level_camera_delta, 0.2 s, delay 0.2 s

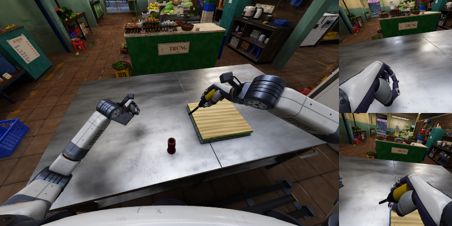R 158 337 374, -46 87 16, 14 -11 98, 27, tips 16 24 124, 24 66 125, 6 66 125, -10 43 56, -22 42 51. L -185 505 468, 49 86 18, 35 -1 -94, 0, tips 18 -40 106, 19 -53 107, 7 -45 64, -10 -42 57, -21 -41 52. Base. Head 0 48. Camera 596, 0 74 67, 100 0 0

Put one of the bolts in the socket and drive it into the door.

R456501518504503515485t503529490i498486496m500488495r500500500l501499501 L545491498501528483501t501497499i500503498m500500501r500500500l501501501 B500500500
